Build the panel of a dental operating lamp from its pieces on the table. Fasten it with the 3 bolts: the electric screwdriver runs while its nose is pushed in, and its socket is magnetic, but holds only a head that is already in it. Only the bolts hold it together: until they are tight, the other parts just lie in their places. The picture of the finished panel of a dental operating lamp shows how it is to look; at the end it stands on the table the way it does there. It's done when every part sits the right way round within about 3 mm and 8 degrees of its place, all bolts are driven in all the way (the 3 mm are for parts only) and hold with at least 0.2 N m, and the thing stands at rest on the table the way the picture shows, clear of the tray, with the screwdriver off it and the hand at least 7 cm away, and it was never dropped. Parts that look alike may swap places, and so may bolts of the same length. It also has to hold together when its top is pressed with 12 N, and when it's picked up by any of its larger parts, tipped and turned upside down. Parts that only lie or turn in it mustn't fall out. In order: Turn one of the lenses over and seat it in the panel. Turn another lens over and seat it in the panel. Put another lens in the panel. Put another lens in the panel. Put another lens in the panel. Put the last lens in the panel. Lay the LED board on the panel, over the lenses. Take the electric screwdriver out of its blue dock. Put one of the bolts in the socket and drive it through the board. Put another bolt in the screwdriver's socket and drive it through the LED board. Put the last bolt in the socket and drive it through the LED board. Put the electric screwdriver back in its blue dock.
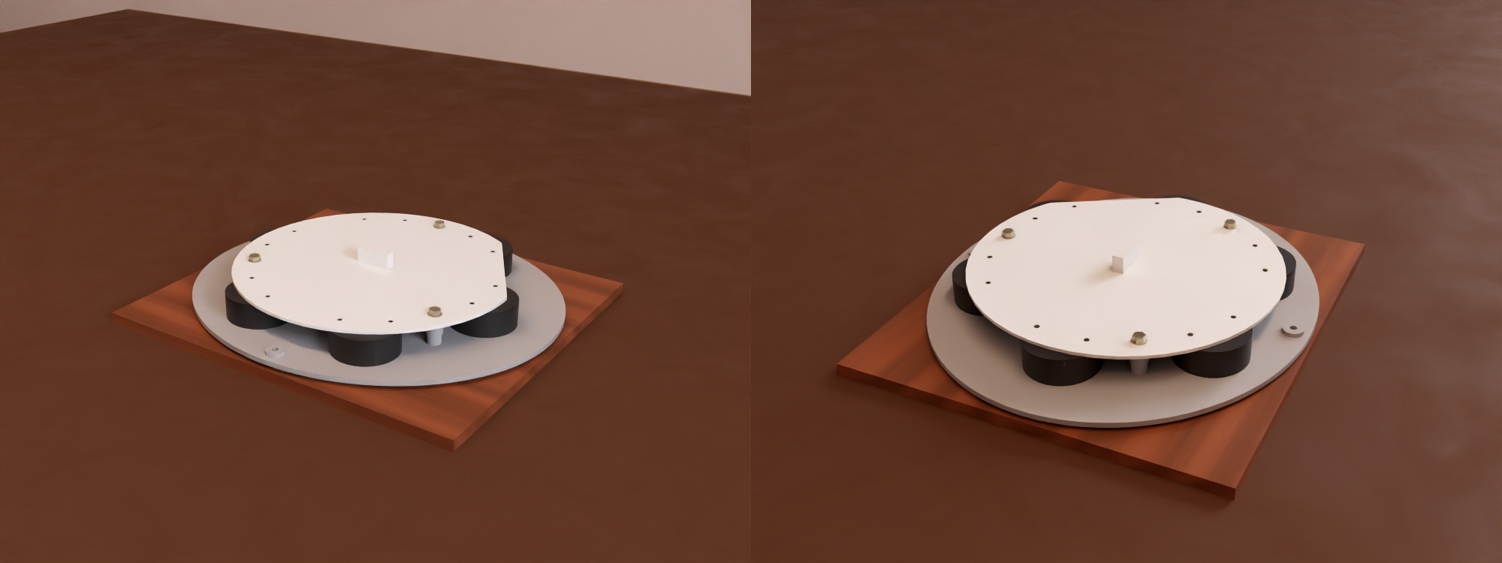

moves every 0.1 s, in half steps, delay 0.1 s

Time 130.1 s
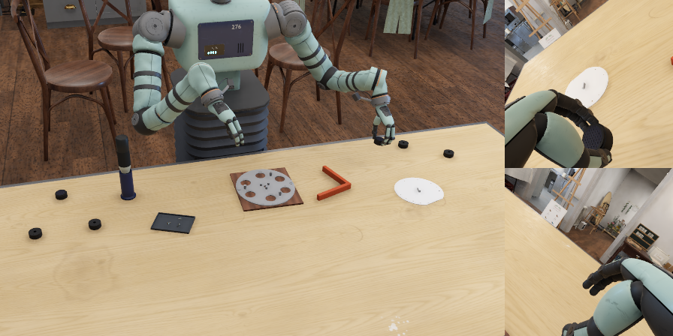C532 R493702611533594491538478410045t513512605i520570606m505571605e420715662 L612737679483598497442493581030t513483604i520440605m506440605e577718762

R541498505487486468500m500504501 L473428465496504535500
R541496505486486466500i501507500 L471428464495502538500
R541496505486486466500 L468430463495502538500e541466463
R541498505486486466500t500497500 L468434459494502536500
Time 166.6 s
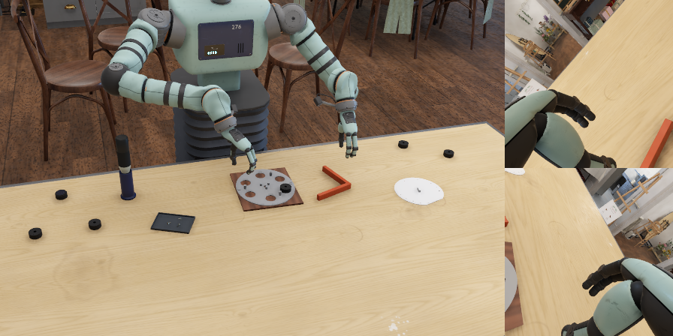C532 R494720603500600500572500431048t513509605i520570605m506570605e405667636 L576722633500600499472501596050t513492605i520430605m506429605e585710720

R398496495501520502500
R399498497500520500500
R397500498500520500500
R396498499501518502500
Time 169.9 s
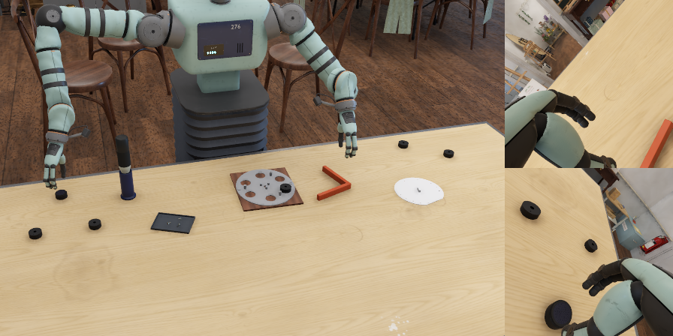C532 R355747623501600500476500403048t513509605i520570605m506570605e351641685 L575722633500600499472501596050t513492605i520430605m506429605e585710720

R501496502
hold
R501496502
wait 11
R501504502
R501514502
R502524503
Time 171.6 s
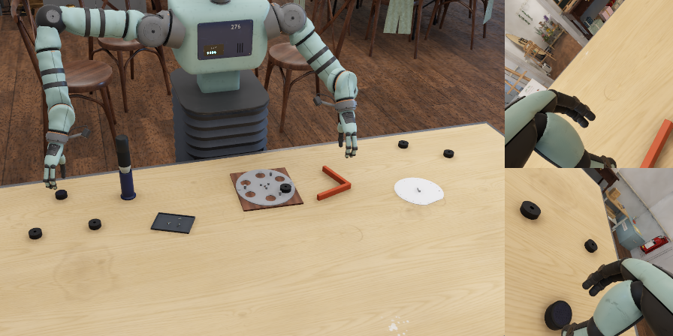C532 R356748623501600500476500403048t513509605i520570605m506570605e351642685 L575722633500600499472501596050t513492605i520430605m506429605e585710720

R504534502e500530486
R503534501
R501528502
R499520503
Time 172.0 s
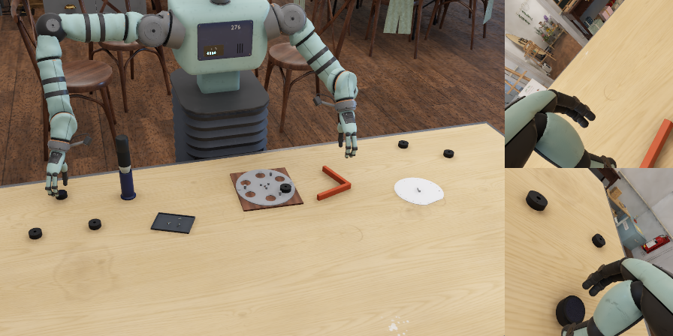C532 R356755623501600500476500403048t513509605i520570605m506570605e351648683 L575722633500600499472501596050t513492605i520430605m506429605e585710720

R501512502
hold
hold
Rt500501500i500498500m500498500
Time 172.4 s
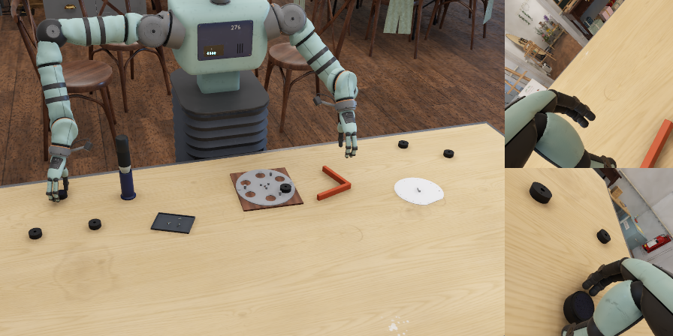C532 R356759623501600500476500403048t513509605i520570605m506570605e351651682 L575722633500600499472501596050t513492605i520430605m506429605e585710720

Rt500507500i500493500m500493500
Rt500511500i500488500m500488500
Rt500512500i500488500m500488500
Rt500511500i500488500m500487500
Rt500501499i500499499m500499499
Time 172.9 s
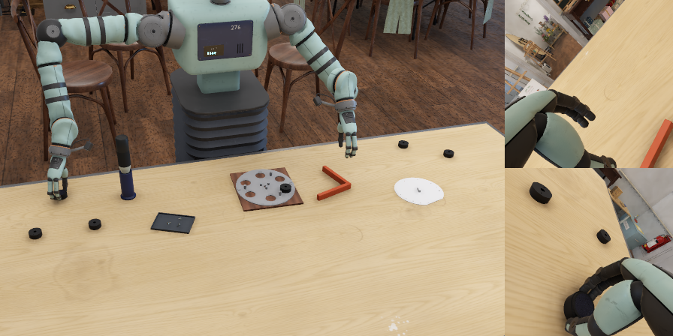C532 R356759623501600500476500403031t513516605i520560606m506560606e351651682 L575722633500600499472501596050t513492605i520430605m506429605e585710720

Rt500506498i500499499m500499498
Rt501510498i499499499m499498498
hold
Ri499495499m500495499
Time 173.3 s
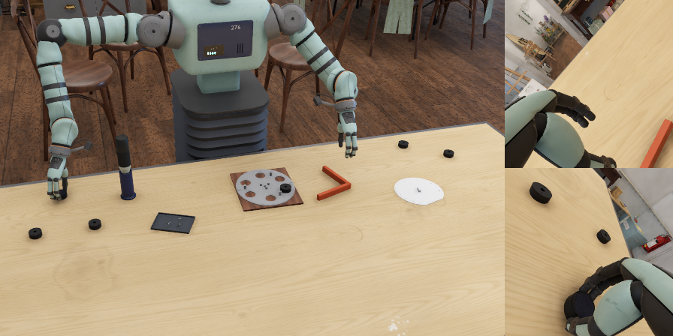C532 R356759623501600500476500403030t513517605i520560605m505560605e351651682 L575722633500600499472501596050t513492605i520430605m506429605e585710720

hold
hold
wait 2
Rt500509498
hold
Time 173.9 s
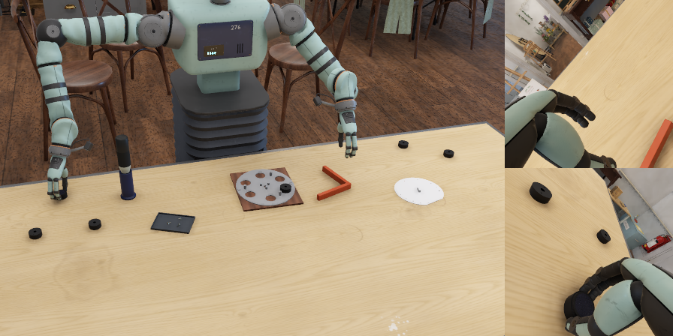C532 R356759623501600500476500403030t513517605i520560605m506560605e351651682 L575722633500600499472501596050t513492605i520430605m506429605e585710720

hold
hold
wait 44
R501488502 L498494501497502502500
R502478503 L494490499493506504500
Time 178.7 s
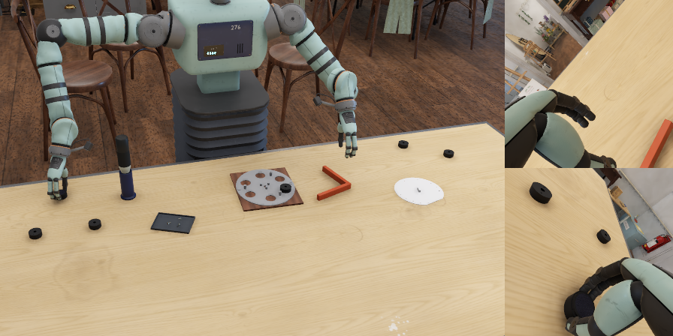C532 R356759623501600500476500403030t513517604i520560605m506560605e351651682 L575722633500600499472501596050t513492605i520430605m506429605e585710720

R503462505 L488482496489508509500
R509446504501500497500 L483476492483510515500
R517434501503500493500 L479472489478514518500
R527428498504500488500 L477468489475516520500
